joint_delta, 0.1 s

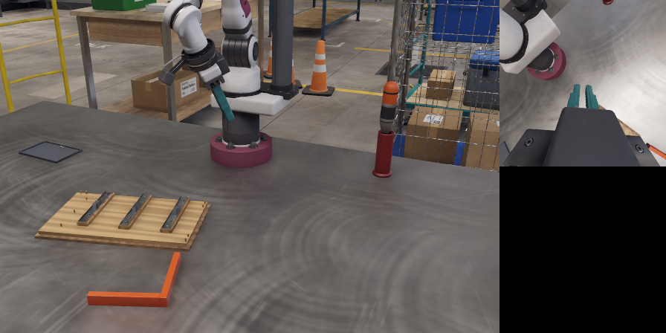R joints -8 13 117 -15 90 -159, 222 78 961, -44 14 -89, 66 71 -22, 10. Camera 1176 582 1318, -82 -39 -41, -42 91 -1

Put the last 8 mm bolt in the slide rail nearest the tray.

R574521491460473507500
